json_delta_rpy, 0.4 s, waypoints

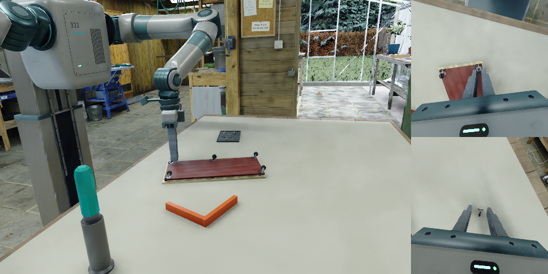R 526 -785 807, 45 -22 -87, -45 -89 0, 44. L 461 -65 799, 0 0 -100, -35 94 0, 13. Base. Camera 882 -897 1156, -33 89 -30, 94 33 -5

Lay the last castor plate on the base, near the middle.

{"right": {"position": {"x": 0.4, "y": -2.0, "z": -7.3}, "rotation": {"roll": -0.3, "pitch": -0.2, "yaw": -0.7}, "grip": 0.29}, "left": {"position": {"x": 0.1, "y": 0.0, "z": 6.8}, "rotation": {"roll": -0.2, "pitch": -0.1, "yaw": -0.2}, "grip": 0.17}, "base": {"forward": 0.0, "left": 0.1, "turn_left": 0.0}}
